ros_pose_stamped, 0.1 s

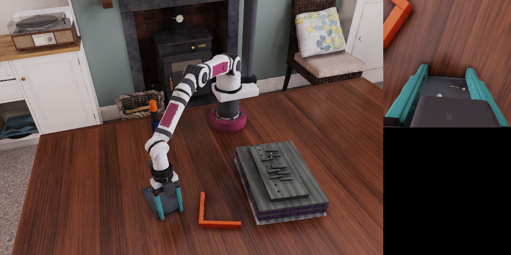R 455 -359 777, 21 4 -98, 24 -97 1, 56. Camera 1127 -416 1604, -79 17 -59, 25 97 -5
pose: {position: {x: 0.4552, y: -0.3591, z: 0.7773}, orientation: {x: -0.986, y: -0.122, z: -0.110, w: 0.009}}
gripper: {position: 0.0560}

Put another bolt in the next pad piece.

pose: {position: {x: 0.4408, y: -0.3628, z: 0.7753}, orientation: {x: -0.987, y: -0.123, z: -0.104, w: 0.009}}
gripper: {position: 0.0561}
